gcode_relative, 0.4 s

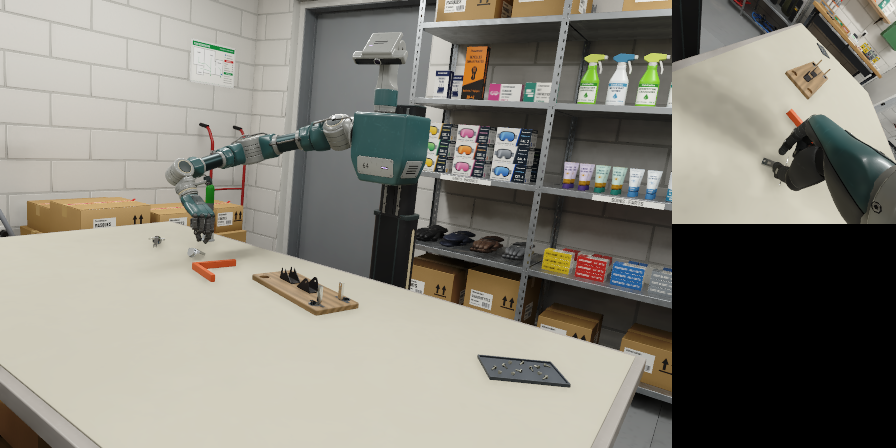R 465 -363 55, 0 0 -100, -3 100 0, 5, tips 15 33 123, 16 61 125, 6 44 72, -10 40 64, -21 39 58. Base. Camera 1479 903 420, -79 -59 -18, -61 79 9

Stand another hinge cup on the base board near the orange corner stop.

G91 G1 X0.5 Y0.1 Z-35.0 A0.1 B0.1 C-0.5 S10.7
M100 (little) -0.9 0.0 0.4
